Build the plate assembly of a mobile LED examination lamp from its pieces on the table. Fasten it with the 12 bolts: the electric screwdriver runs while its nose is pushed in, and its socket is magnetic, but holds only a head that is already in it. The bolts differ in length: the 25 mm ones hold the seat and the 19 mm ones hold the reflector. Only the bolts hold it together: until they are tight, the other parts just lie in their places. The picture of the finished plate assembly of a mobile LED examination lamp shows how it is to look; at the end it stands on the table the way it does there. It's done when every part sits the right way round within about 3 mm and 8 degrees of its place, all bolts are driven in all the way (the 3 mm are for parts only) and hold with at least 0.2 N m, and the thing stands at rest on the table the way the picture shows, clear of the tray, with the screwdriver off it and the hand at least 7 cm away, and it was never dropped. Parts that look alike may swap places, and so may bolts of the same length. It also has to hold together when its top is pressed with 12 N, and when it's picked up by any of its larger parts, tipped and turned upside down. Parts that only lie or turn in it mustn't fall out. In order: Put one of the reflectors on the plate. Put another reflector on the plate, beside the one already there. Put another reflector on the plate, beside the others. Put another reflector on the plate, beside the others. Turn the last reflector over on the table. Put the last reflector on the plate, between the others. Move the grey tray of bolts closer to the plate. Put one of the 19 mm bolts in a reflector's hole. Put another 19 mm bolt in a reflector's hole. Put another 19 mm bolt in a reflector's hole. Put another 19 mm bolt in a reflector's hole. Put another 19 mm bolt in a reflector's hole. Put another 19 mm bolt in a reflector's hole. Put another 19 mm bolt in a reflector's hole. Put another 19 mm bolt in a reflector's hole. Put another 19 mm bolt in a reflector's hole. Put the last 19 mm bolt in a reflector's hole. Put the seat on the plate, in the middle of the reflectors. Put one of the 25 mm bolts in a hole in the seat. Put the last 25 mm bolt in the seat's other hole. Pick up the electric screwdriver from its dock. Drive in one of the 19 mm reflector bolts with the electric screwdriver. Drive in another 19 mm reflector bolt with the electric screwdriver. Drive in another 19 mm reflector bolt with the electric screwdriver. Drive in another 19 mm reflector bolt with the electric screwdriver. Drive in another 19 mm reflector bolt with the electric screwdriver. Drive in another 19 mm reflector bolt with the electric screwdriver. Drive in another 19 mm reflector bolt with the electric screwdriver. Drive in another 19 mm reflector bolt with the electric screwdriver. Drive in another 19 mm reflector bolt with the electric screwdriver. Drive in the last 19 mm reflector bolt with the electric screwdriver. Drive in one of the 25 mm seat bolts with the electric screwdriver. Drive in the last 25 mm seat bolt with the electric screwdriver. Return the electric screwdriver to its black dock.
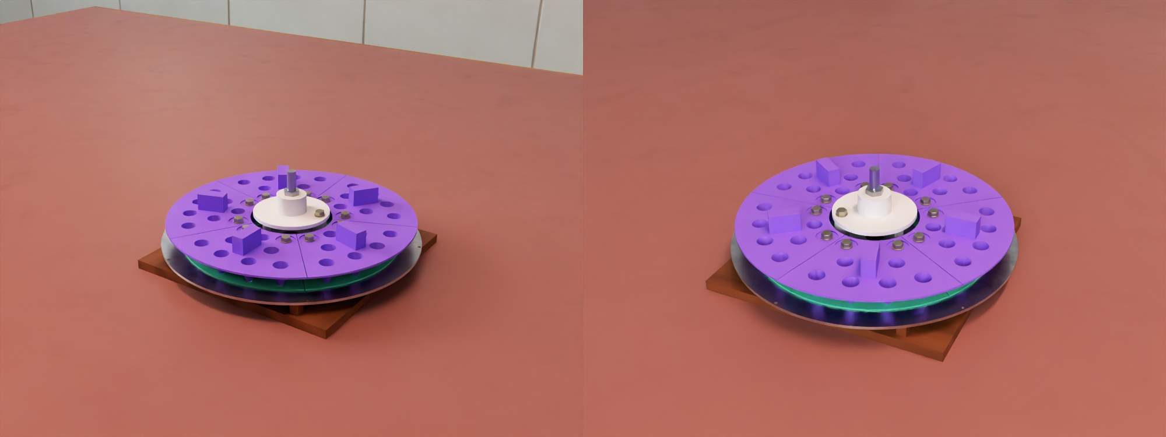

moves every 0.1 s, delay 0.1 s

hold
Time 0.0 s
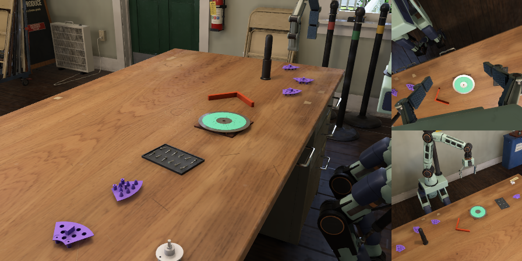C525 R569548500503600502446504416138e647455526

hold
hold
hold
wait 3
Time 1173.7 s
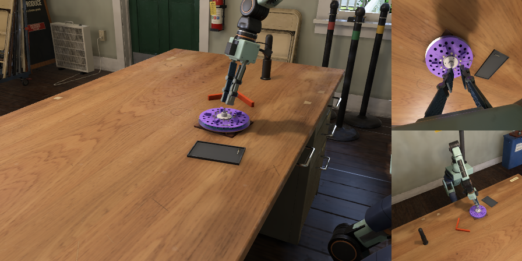C525 R525598530478596485534493406025e596477497

R499503480506514489500
R500503481506513489500
R500503482505512490500
R500503485504511491500
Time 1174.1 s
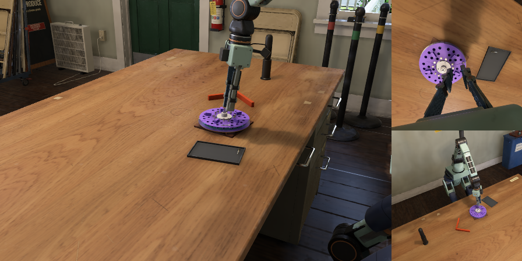C525 R525599521492600496513498401025e587475484

R501502489503508494500
R500502492502505496500
hold
R499500499500500499500
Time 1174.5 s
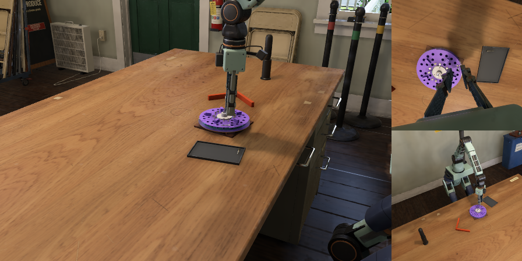C525 R525600517500600501502501400025e583475480

R500500500
hold
hold
hold
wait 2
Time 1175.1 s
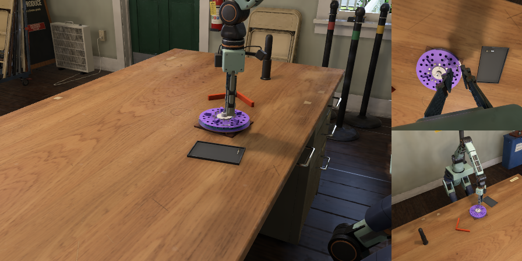C525 R525600517500600501502501400025e583476480

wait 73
R500501500
R501502500500501500500
R501505500500502500485
R500509500500502500500
R500512500500502500500
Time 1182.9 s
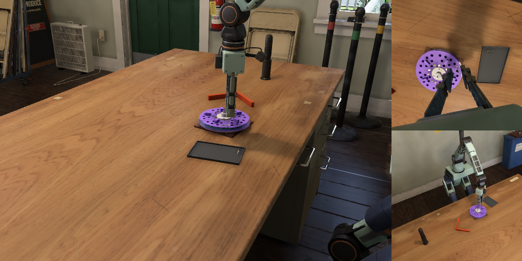C525 R525603517500600501500501400010e582476480

R500514500
R500514499
R500513500
R500510500
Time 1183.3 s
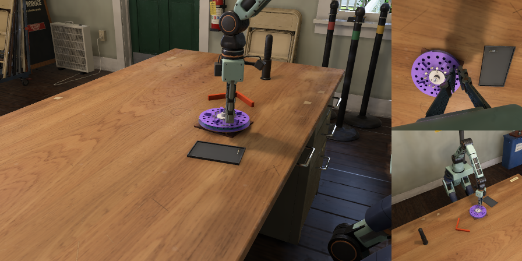C525 R525608517501600501499501400010e580479482

R499508500
R499506499
R500503500
R501501500
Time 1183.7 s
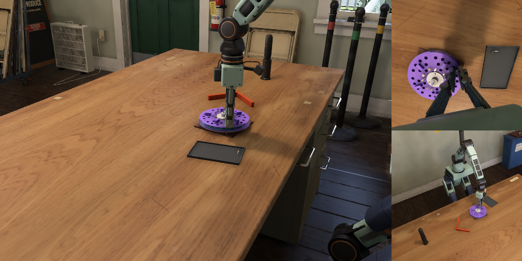C525 R525611517500600501499501400010e579480482

hold
R500501500
hold
hold
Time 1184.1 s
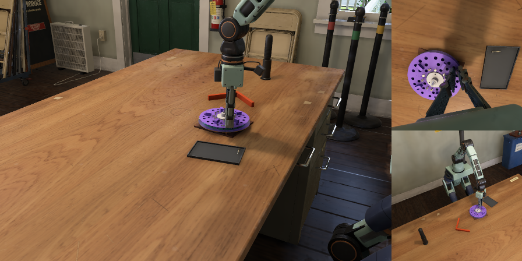C525 R525611517500600501499501400010e579480482

hold
hold
hold
hold
